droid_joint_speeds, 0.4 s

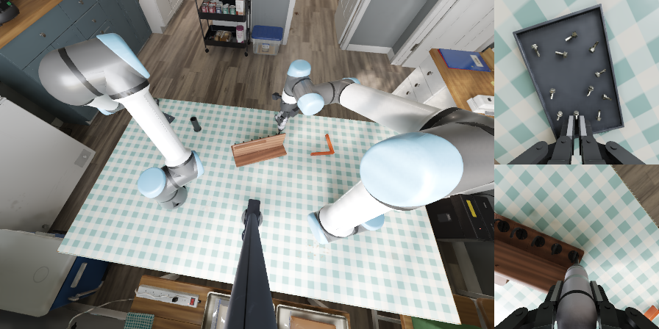R joints 23 9 107 116 90 -24, 482 -92 173, 1 1 -100, 73 -68 0, 35. L joints -43 24 113 140 91 13, 554 704 30, 3 4 -100, -83 55 0, 5. Camera -100 9 842, 42 6 -91, 15 -99 0

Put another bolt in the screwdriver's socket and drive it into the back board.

[0.00, 0.00, 0.00, 0.00, 0.00, 0.00, 0.69, 0.00, 0.01, 0.00, 0.01, 0.00, 0.00, 1.00]
